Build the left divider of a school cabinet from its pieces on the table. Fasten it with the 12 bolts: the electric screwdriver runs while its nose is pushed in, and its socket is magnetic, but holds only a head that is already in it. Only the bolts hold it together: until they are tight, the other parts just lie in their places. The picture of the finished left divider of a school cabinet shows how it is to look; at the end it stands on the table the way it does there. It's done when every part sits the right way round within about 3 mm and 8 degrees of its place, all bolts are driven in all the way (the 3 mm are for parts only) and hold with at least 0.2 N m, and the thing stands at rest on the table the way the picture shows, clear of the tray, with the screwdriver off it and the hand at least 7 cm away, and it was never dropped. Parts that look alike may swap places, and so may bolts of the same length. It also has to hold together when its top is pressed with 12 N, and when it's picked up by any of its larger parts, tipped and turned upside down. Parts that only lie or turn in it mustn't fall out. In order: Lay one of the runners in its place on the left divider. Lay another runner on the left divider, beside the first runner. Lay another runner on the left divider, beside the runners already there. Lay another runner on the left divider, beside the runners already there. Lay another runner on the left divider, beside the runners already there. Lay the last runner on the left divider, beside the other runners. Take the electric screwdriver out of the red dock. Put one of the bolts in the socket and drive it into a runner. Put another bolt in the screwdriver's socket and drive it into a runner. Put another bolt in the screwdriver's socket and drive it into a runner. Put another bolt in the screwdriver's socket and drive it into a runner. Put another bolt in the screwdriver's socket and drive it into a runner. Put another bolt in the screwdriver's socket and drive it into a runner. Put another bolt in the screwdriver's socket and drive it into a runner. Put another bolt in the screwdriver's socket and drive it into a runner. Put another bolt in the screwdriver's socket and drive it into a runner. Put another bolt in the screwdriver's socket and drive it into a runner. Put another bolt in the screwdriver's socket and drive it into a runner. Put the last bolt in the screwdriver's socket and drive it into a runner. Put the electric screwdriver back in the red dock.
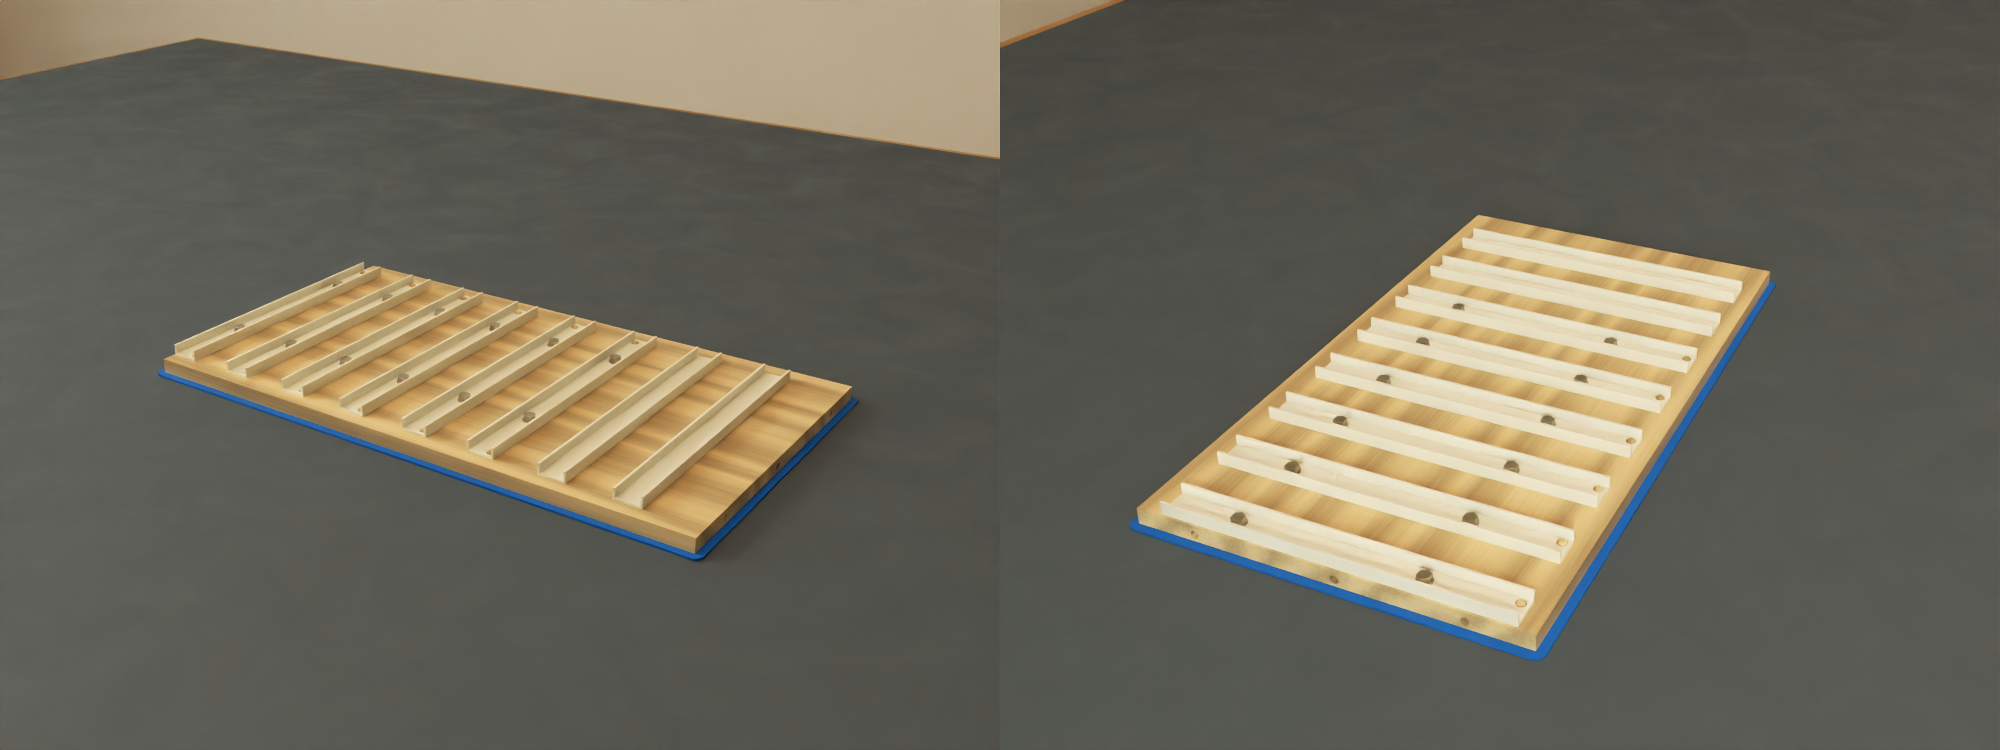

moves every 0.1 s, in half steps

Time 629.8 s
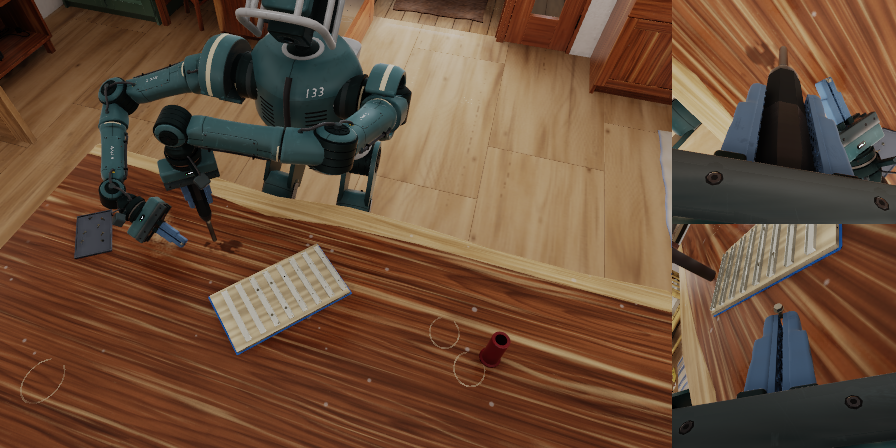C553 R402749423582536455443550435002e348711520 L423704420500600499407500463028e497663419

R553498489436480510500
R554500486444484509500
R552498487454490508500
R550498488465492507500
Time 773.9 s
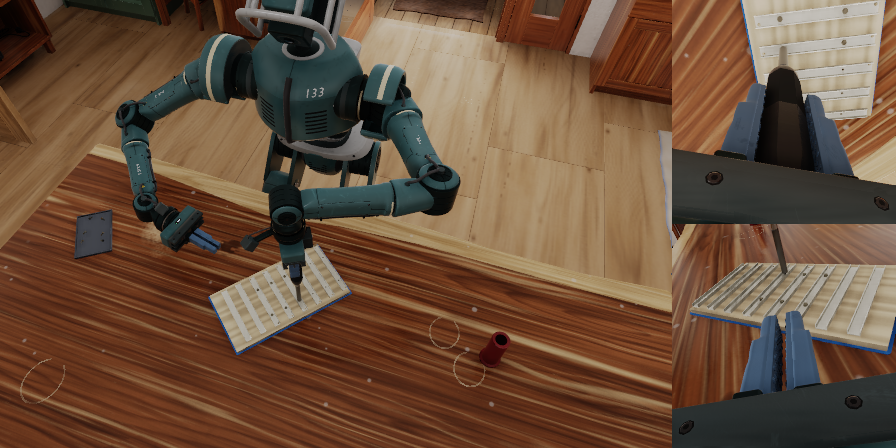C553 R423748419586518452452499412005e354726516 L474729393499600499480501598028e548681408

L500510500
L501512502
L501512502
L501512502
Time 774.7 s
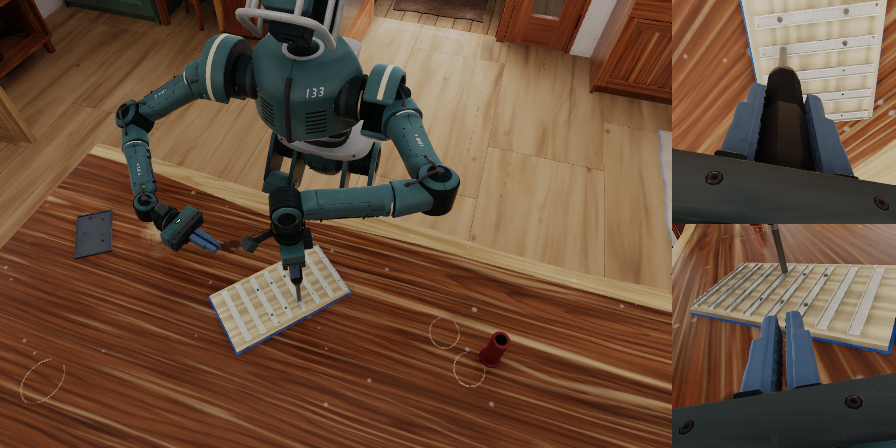C553 R423748419586518452452499412005e354726516 L474730393499600499480501598028e547682408

R492500502501500502504 L501512502
R479502504504500507500
R457502508508500516500 L501514502
R435502513511500526500
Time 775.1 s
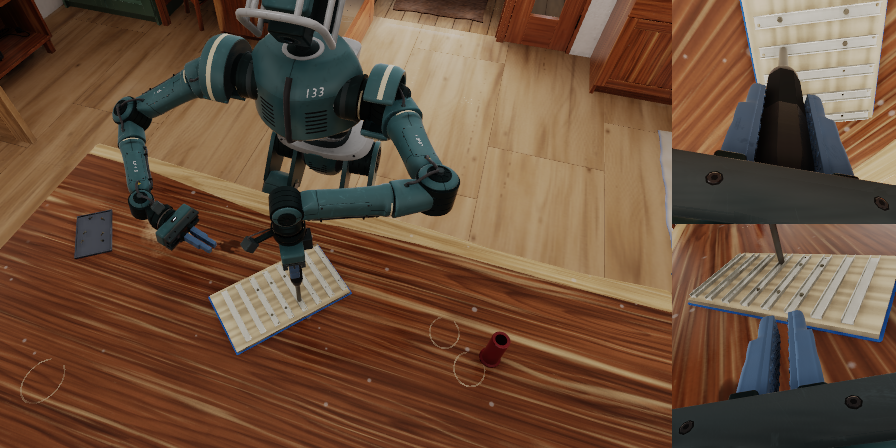C553 R420749420585522453452499412009e352722517 L474730393499600499480501598028e547682408

R418504520516498535500
R405504526520498544500 L503514501
R398504525523498549500
R398510525524496551500
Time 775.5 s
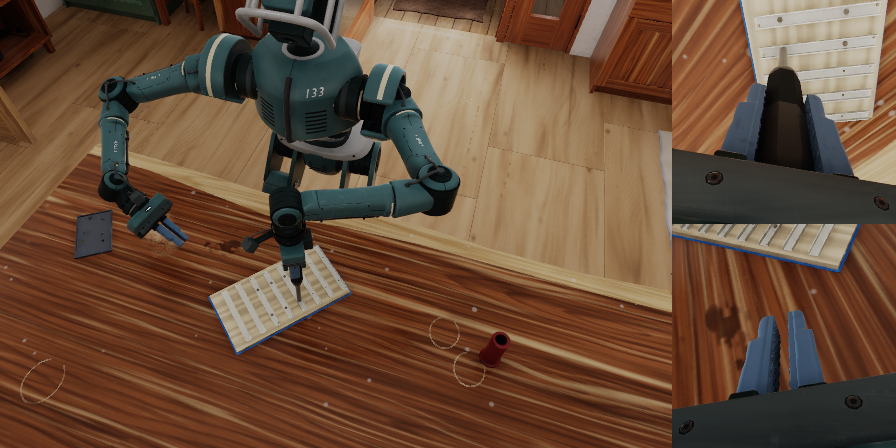C553 R398749425573555459454496411009e347708521 L474730393499600499480501598028e548682408

R397514523524496551500
R399512522526496550500 L501514502
R399514522526496550503
R395516523526496550503
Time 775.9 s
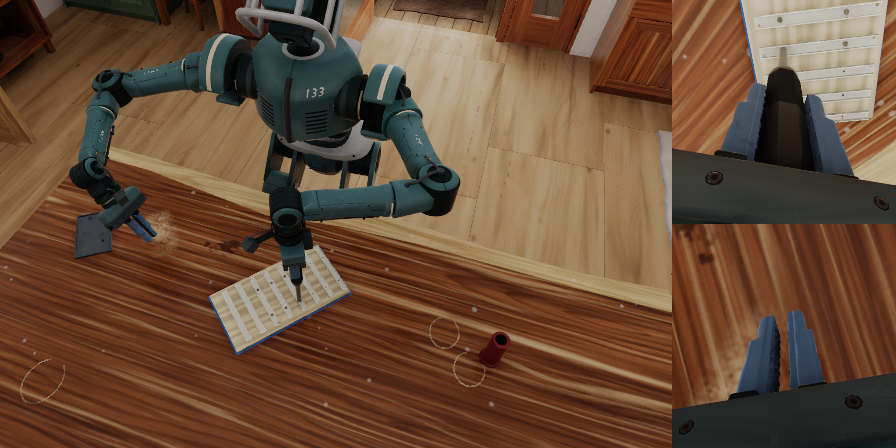C553 R376752430547584474458495409011e346703520 L474730393499600499480501598028e548682408

R393518523525496548497e498484479
R394520525525494548500
R395522527524494546500
R400528524522496538500
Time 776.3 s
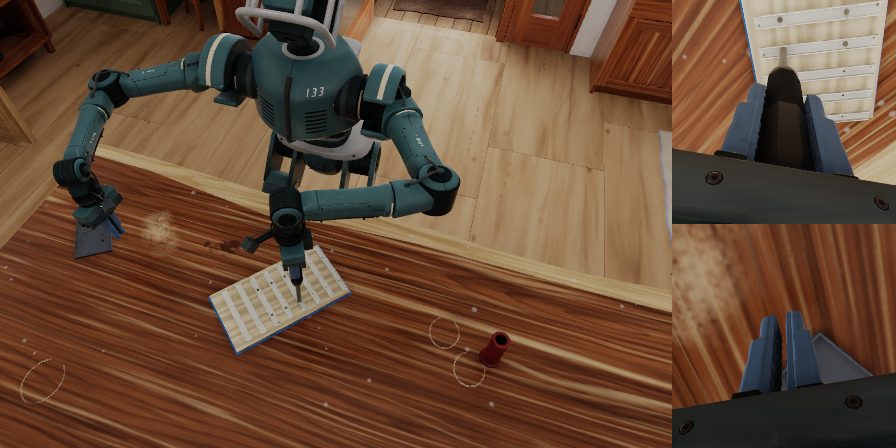C553 R352756436514599491462497408006e346700516 L474730393499600499480501598028e548682408

R412530521516496528500
R430528518509496518500
R452528511505498509500
R478528505
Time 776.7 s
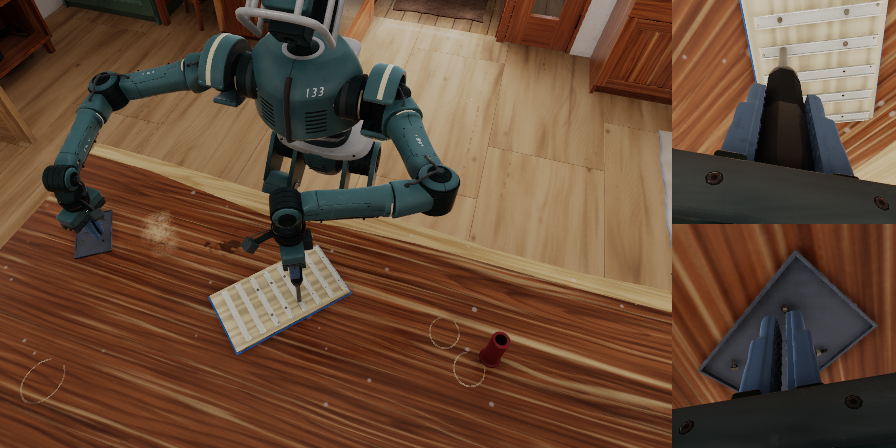C553 R336762439500600499464499407006e346701514 L474730393499600499480501598028e548682408

R496522500
R502512499
hold
hold
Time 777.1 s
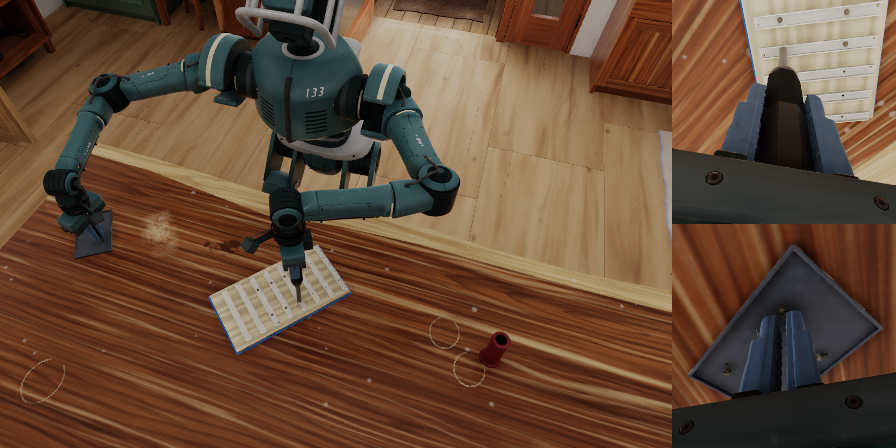C553 R336765439500600500464499407006e346702514 L474730393499600499480501598028e548682408

hold
hold
R499500498
hold
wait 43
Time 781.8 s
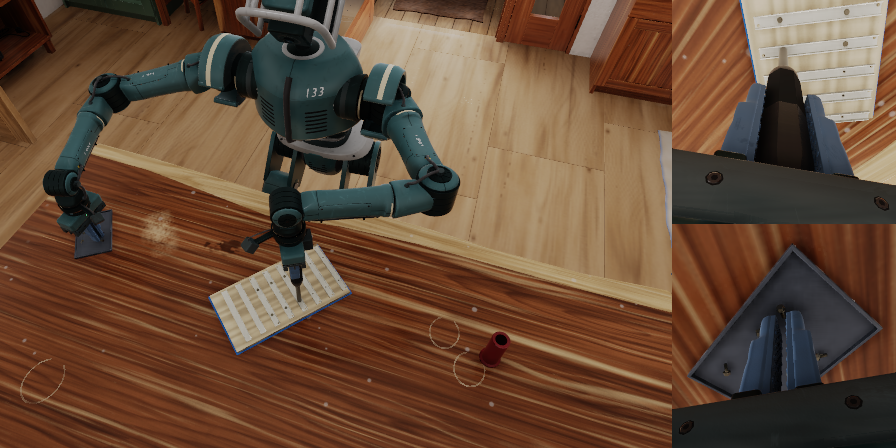C553 R336765439500600499464499407006e346702514 L474730393499600499480501598028e548682408

R500500500500500500503 L501508502
R503502501 L499494503
R506504499 L496478506500500500500
R505506497 L490460512500494500500
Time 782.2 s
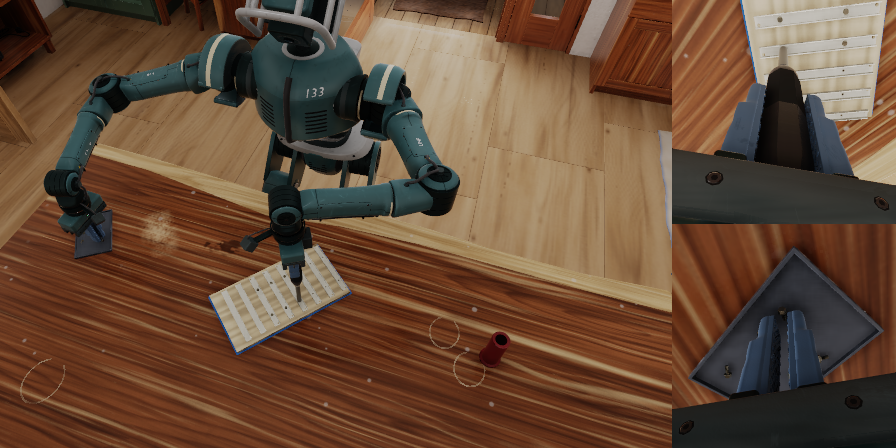C553 R336765439500600500464499407008e346702514 L474729393500600498480501598028e547681408

R505506497 L481436516501484502500
R503508501 L461442525500464500500
R501510502 L441456535500442500500
R498510501 L430466538500426500500
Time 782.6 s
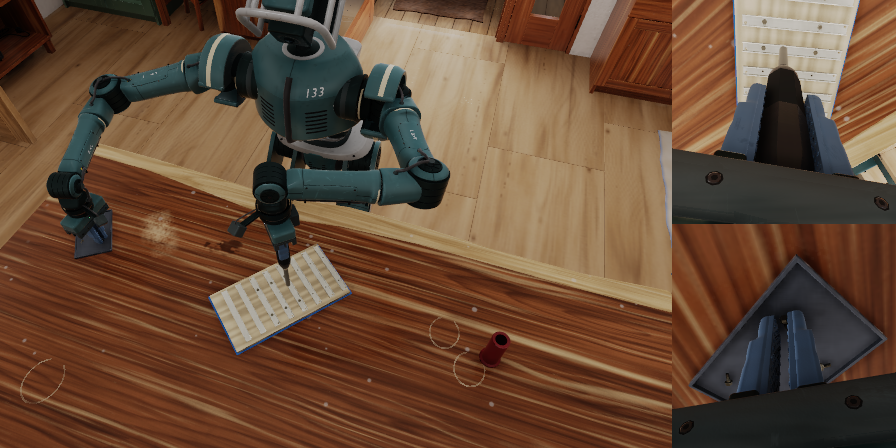C553 R337767439500600500464499407008e346703514 L465717398499600499455501589028e539675408

R500508500 L429470536500416500500e433466505
L429474536501412502500
R500500500500500500492 L429474536501410502500
L428474539500410500500
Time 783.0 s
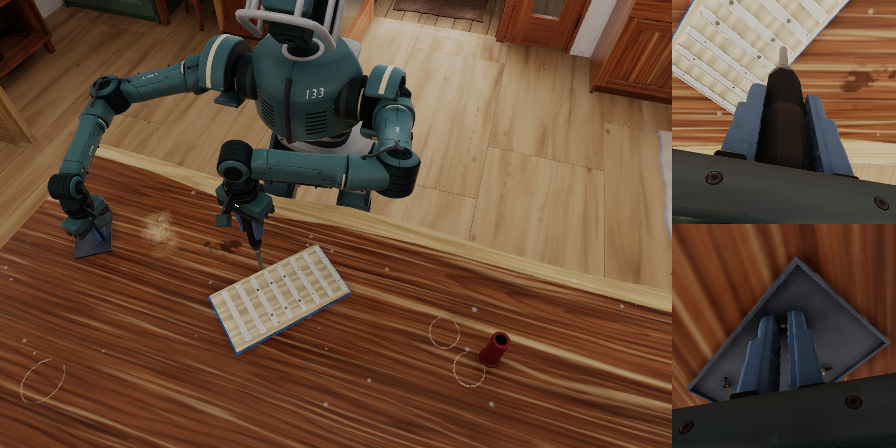C553 R337768439500600500464499407007e346703514 L449711406499600499410500543028e524668409

L429472541500412500500
L428474539500416500500
L430476538500422500500
R500500496 L431476537500440500500
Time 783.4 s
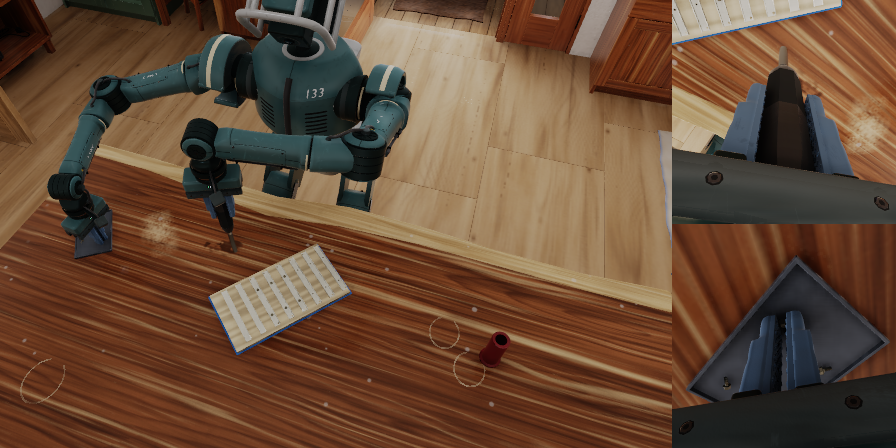C553 R337768439500600500464499407006e346703514 L434706414500600499402500482028e508662415

R499498494 L439476534500460500500
R498498492 L455488525500480500500
R499500494 L472502516
R500502496 L488504506
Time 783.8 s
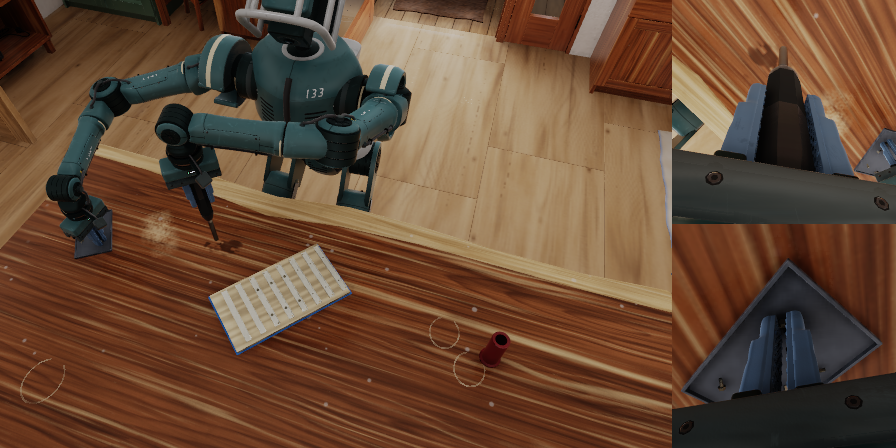C553 R337768438500600500464499407006e347704512 L423704420500600499407500464028e498660420

R499500498500500500514
R500500500500500500504
hold
hold
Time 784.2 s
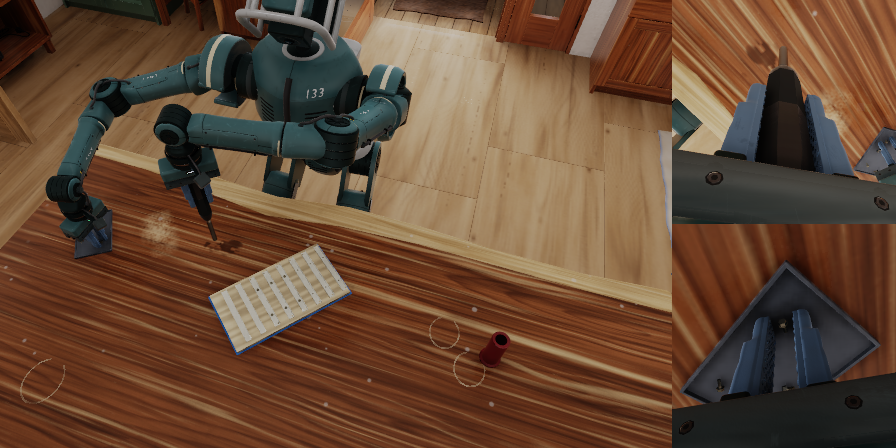C553 R337768437500600500464499407011e347704512 L423704420500600499407500464028e497660420

hold
R496500502
R492500502
R490502503 L500498500500498500500
